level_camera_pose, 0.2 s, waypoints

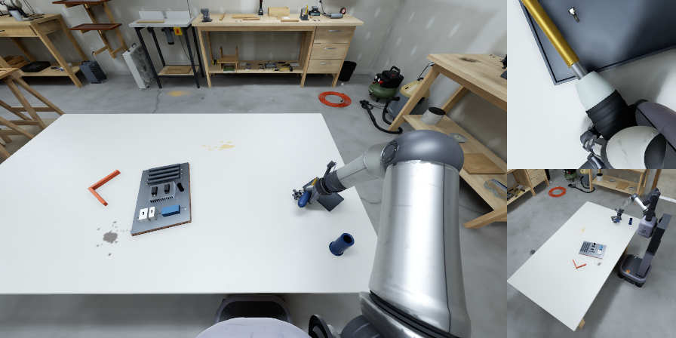R 174 604 396, -80 39 45, 26 91 -32, 0, tips 14 55 98, 17 60 105, 4 32 102, -10 44 100. Base. Head 0 50. Camera 1407, 0 76 65, 100 0 0
R544651349420539545526591468000t500500500i500500500m500500500r500500500 B500500500 E500500

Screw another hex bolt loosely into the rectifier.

R544650350419531549519594471000t502512492i500494498m501495497r500501501
